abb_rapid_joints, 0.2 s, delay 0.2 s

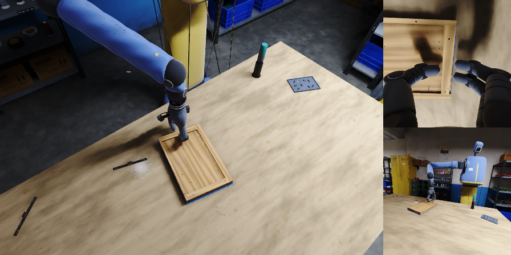R joints 69 76 -95 107 -67 -13 -46, 564 -573 37, 0 0 -100, -97 26 0, 29, tips 0 -26 159, 15 25 160, -15 25 160. Torso joints 789. Base. Camera 1110 -936 954, -47 37 -80, 62 79 1
MoveAbsJ [69.2,76.1,-95.3,107.3,-67.0,-12.6,-46.1], vmax, fine, tool0;
g_MoveTo 29.1;
Set_thumb [0.0,-26.4,158.7];
Set_index [15.2,24.9,160.3];
Set_middle [-15.2,25.3,159.9];
Set_torso [789.4];
Set_base [0.0,0.0,0.0];

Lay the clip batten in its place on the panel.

MoveAbsJ [68.5,75.7,-95.5,106.7,-66.1,-12.8,-46.6], vmax, fine, tool0;
g_MoveTo 28.8;
Set_thumb [0.0,-26.4,158.8];
Set_index [15.2,25.0,160.2];
Set_middle [-15.2,24.6,159.8];
Set_base [0.2,-0.2,0.0];
